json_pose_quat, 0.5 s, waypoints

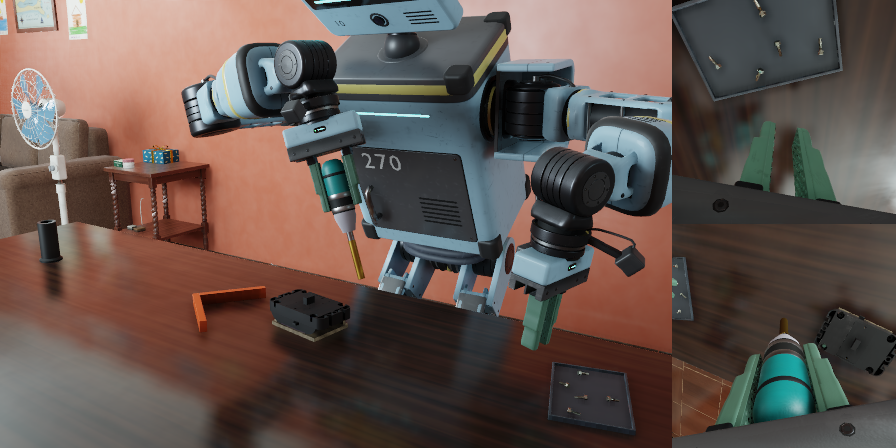R 497 104 223, 4 33 -94, 44 -85 -28, 35. L 488 401 77, -2 -13 -99, 97 -24 1, 17. Base. Camera 1237 604 414, -80 -55 -25, -57 82 -1
{"right": {"position": [0.497, 0.104, 0.223], "rotation": [0.158, -0.961, -0.221, -0.055], "gripper": 0.035}, "left": {"position": [0.488, 0.401, 0.077], "rotation": [0.045, 0.785, 0.616, -0.048], "gripper": 0.017}, "base": [0.000, 0.000, 0.000]}

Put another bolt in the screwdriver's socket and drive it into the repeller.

{"right": {"position": [0.497, 0.104, 0.224], "gripper": 0.000}, "left": {"position": [0.485, 0.443, 0.062], "rotation": [0.001, 0.631, 0.776, 0.002]}}
